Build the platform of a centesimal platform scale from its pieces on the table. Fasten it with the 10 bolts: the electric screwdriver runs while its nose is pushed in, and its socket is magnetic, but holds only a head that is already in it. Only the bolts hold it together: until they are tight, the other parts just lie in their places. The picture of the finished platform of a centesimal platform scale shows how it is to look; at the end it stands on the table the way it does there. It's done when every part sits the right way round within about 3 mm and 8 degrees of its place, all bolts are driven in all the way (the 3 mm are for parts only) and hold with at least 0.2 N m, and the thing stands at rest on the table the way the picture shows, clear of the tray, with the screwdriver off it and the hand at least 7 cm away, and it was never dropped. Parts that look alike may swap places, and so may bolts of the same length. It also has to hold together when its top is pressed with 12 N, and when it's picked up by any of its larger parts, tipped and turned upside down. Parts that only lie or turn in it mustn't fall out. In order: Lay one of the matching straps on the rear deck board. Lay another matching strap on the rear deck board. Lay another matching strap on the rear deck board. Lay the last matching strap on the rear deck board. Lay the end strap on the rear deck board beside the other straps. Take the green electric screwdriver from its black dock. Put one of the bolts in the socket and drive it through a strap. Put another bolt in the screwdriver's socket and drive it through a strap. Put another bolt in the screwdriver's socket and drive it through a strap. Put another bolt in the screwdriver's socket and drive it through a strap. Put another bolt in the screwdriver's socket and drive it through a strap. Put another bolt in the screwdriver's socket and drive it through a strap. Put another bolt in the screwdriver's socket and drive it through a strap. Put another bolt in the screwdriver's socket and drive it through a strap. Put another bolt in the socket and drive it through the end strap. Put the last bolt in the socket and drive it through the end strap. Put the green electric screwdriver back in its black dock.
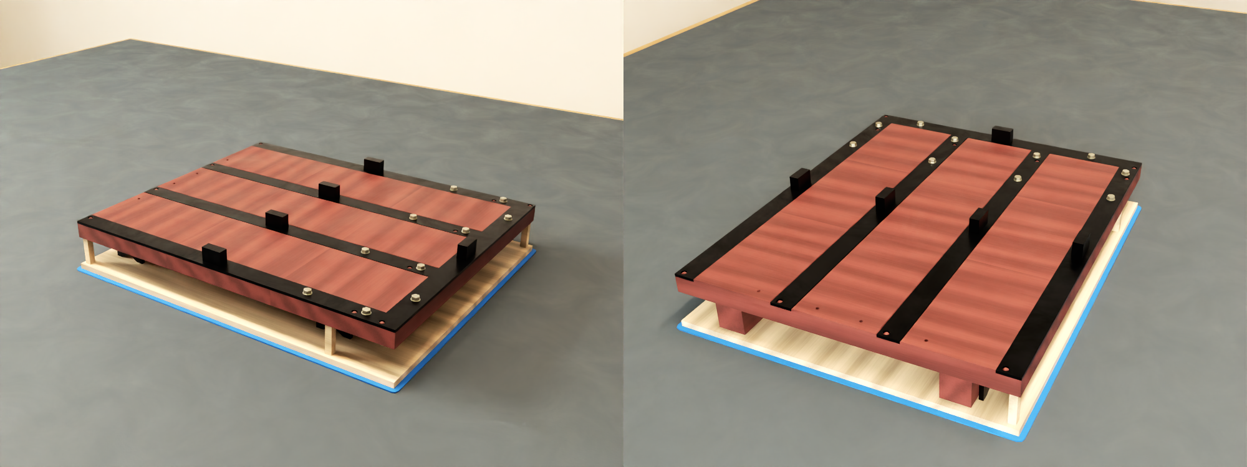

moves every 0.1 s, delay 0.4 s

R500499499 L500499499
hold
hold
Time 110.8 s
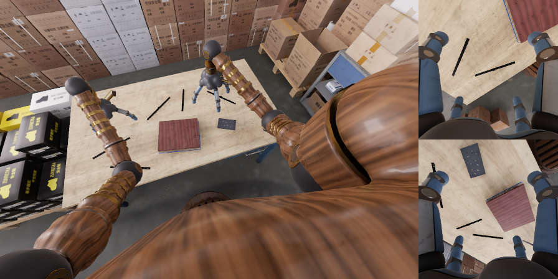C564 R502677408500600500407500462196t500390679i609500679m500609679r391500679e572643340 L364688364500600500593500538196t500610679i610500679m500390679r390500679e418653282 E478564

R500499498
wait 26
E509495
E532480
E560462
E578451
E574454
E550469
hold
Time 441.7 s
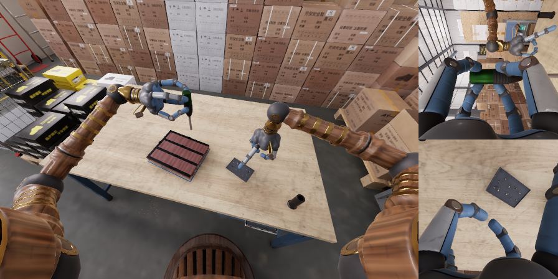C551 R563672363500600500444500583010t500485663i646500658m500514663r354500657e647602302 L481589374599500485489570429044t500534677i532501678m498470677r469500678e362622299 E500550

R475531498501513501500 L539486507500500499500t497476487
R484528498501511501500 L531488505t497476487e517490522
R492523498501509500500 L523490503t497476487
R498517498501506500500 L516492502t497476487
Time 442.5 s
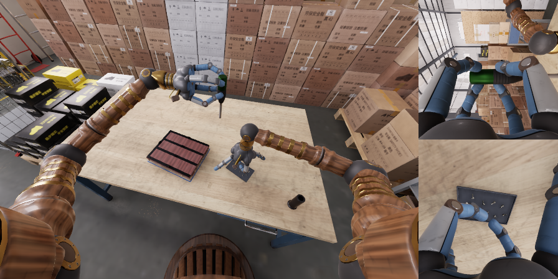C551 R544697362500600500477500597010t500485663i646500658m500514663r354500657e633621307 L511578380599500483488570430044t500534677i532501678m498470677r469500678e375613318 E500550

Lt497476487
Lt497476487
Lt497476487
Lt497476487
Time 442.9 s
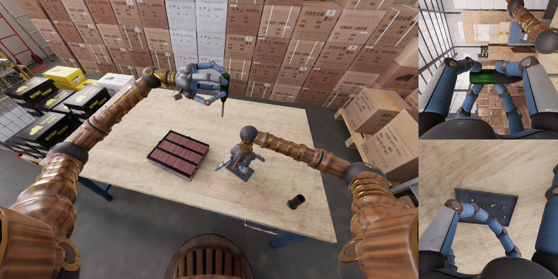C551 R544699362500600501479499598010t500485663i646500658m500514663r354500657e632623306 L513578381599500483488570430044t500534677i532501678m498470677r469500678e376613320 E500550

Lt497476487
Lt497476487
Lt497476487
Lt497476487
Lt497476487
Lt497476487
Lt497476487
Lt497476487
Lt497476487
Lt497476487
Lt497476487
Lt497476487
Lt497476487
Lt497476487
Lt497476487
Lt497476487
Lt497476487
Lt497476487
Lt497476487
Lt497476487
Lt497476487
Lt497476487
Lt497476488
Lt497476488
Lt497476487
Lt497476487
Lt497476487
Lt497476488
Lt497476488
Lt497476487
Lt497476487
Lt497476487
Lt497476488
Lt497476488
Lt497476488
Lt497476487
Lt497476487
Lt497476487
Lt497476487
R498503499 Lt497476487
R494510498500501500500e494503503 Lt497476488
R492515498500502500500 Lt497476488
R493517498500502500500 Lt497476487
R494515498 Lt497476487
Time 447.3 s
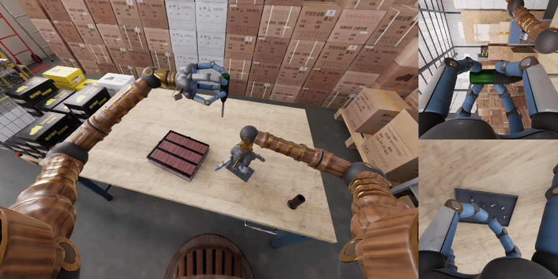C551 R544699362500600501479499598010t500485663i646500658m500514663r354500657e632623306 L513578381599500483488570430044t500534677i532501678m498470677r469500678e376613320 E500550

R497511499 L500498498t497476487
R499507499 Lt497476488
R500503499 Lt497476488
R500501499 Lt497476487
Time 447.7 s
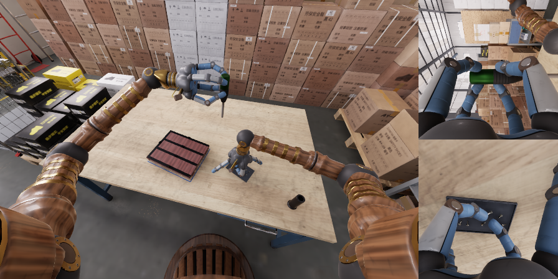C551 R541706362500600500481500598010t500485663i646500658m500514663r354500657e630626307 L513578381599500483488570430044t500534677i532501678m498470677r469500678e376613320 E500550

Lt497476487
Lt497476487
Rt500499500 Lt497476488
Lt497476488
